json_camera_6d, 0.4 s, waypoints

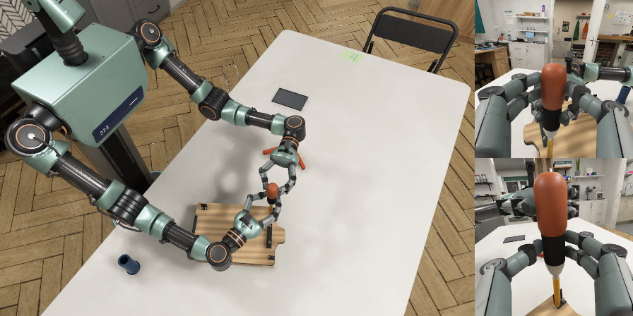R 104 125 968, 66 -66 36, 75 54 -38, 22, tips 0 -20 145, 12 19 146, -12 19 146. L 107 88 932, -37 79 -49, -93 -28 24, 26, tips 0 21 145, 12 -22 146, -12 -22 146. Base. Camera 1088, -5 -56 -83
{"right": {"position": [0.104, 0.125, 0.968], "rotation": [-0.058, -0.518, -0.854, 0.749, 0.543, -0.380], "gripper": 0.022, "thumb": [0.000, -0.020, 0.145], "index": [0.012, 0.019, 0.146], "middle": [-0.012, 0.019, 0.146]}, "left": {"position": [0.107, 0.088, 0.932], "rotation": [-0.052, -0.548, -0.835, -0.928, -0.283, 0.243], "gripper": 0.026, "thumb": [0.000, 0.021, 0.145], "index": [0.012, -0.022, 0.146], "middle": [-0.012, -0.022, 0.146]}, "base": [0.000, 0.000, 0.000]}

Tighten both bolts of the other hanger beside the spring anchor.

{"right": {"position": [0.103, 0.127, 0.971], "rotation": [-0.057, -0.517, -0.854, 0.749, 0.543, -0.379], "gripper": 0.008, "thumb": [0.000, 0.011, 0.128], "index": [0.012, -0.005, 0.135], "middle": [-0.012, -0.009, 0.133]}, "left": {"position": [0.108, 0.090, 0.936], "rotation": [-0.051, -0.547, -0.835, -0.927, -0.284, 0.243], "gripper": 0.011, "thumb": [0.000, -0.010, 0.129], "index": [0.012, 0.004, 0.135], "middle": [-0.012, 0.005, 0.134]}, "base": [0.000, 0.000, 0.000]}
